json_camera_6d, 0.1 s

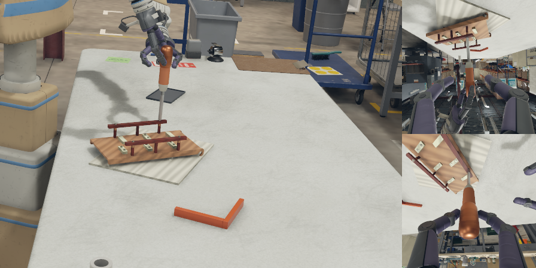R -102 -214 1868, 36 88 29, 14 -36 92, 29, tips 0 -23 145, 0 22 146. L -120 -212 2001, 8 64 -76, 99 5 14, 59, tips 0 39 146, 0 -38 146. Base. Camera 739, 9 -93 -36
{"right": {"position": [-0.102, -0.214, 1.868], "rotation": [-0.921, 0.293, 0.256, 0.141, -0.363, 0.921], "gripper": 0.029, "thumb": [0.000, -0.023, 0.145], "index": [0.000, 0.022, 0.146]}, "left": {"position": [-0.120, -0.212, 2.001], "rotation": [-0.126, 0.766, 0.630, 0.989, 0.045, 0.143], "gripper": 0.059, "thumb": [0.000, 0.039, 0.146], "index": [0.000, -0.038, 0.146]}, "base": [0.000, 0.000, 0.000]}

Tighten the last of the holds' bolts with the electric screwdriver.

{"right": {"position": [-0.103, -0.214, 1.868], "rotation": [-0.922, 0.291, 0.256, 0.140, -0.365, 0.921], "gripper": 0.014, "thumb": [0.000, -0.001, 0.136], "index": [0.000, -0.010, 0.130]}, "left": {"position": [-0.120, -0.213, 2.001], "rotation": [-0.126, 0.766, 0.630, 0.989, 0.045, 0.143], "gripper": 0.060, "thumb": [0.000, 0.039, 0.146], "index": [0.000, -0.038, 0.147]}, "base": [0.000, 0.000, 0.000]}
